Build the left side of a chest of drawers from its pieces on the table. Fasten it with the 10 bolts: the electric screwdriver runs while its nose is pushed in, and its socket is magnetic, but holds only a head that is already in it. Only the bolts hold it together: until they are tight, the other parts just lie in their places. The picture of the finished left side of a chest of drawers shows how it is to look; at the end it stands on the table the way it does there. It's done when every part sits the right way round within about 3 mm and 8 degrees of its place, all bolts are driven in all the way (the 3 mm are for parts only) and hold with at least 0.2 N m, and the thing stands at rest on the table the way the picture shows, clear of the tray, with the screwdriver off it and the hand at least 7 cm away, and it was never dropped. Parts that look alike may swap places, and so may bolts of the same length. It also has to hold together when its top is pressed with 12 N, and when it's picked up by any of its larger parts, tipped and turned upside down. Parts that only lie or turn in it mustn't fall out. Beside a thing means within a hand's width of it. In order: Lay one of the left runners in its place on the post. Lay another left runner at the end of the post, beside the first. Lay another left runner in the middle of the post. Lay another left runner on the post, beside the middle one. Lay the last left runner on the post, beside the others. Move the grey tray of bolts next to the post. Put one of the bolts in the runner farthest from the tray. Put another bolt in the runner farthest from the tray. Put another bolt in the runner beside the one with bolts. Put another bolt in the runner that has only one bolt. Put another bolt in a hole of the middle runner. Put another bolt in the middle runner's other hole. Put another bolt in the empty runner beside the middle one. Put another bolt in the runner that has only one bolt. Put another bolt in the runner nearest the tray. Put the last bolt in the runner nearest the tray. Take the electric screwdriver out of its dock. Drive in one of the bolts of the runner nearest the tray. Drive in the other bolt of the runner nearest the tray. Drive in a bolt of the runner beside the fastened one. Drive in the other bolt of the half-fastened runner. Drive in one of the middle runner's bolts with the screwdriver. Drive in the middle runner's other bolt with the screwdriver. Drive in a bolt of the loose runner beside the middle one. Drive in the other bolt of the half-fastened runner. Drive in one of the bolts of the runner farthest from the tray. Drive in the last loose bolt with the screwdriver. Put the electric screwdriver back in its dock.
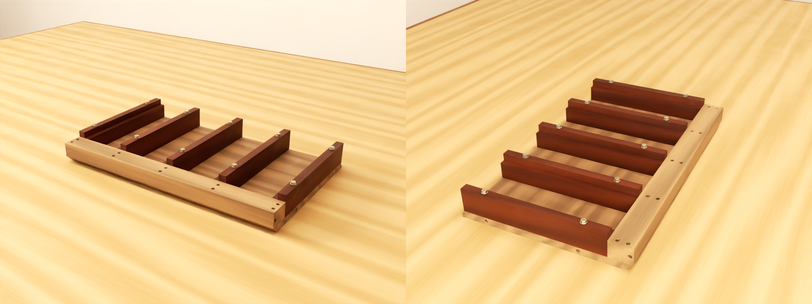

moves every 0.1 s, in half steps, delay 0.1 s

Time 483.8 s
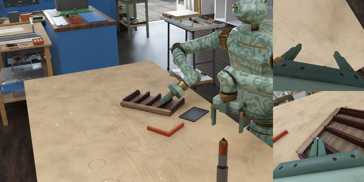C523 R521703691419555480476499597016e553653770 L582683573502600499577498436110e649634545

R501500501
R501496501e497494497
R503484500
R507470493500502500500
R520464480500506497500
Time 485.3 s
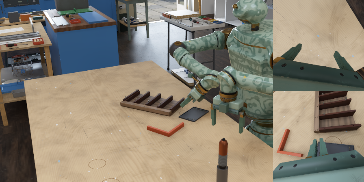C523 R551699664439572533548500588010e550634703 L582683573502600499577498436110e649634545

R541546467500524497500
R523540483
R508526494499502499500
R503514500
hold
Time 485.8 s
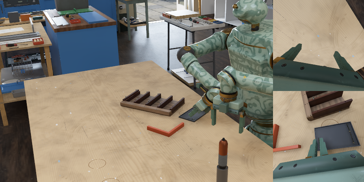C523 R558708658447574542561498579010e555640694 L582683573502600499577498436110e649634545

hold
hold
hold
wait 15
R501504501
R501510501
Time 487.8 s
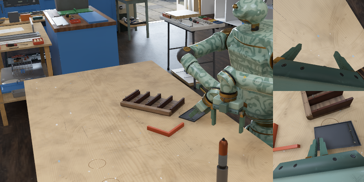C523 R558709658447574542560499580010e555640694 L582683573502600499577498436110e649634545

R501512501
R501512501
hold
R501502504
R503500506
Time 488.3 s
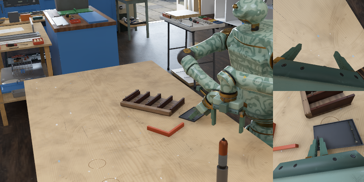C523 R558711658447574542560499580010e555642694 L582683573502600499577498436110e649634545

hold
R504502504
hold
R501504501
R501504501
